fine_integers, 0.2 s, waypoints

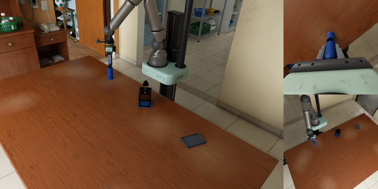R 369 -180 149, 0 0 -100, -66 -75 0, 31. Base. Camera 1305 1117 848, -60 -60 -53, -73 69 4
36935,-18037,14858,-29395,11018,-23,3099,0,0,0

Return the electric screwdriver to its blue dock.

36934,-18038,14558,-29388,11014,-21,2099,0,0,0
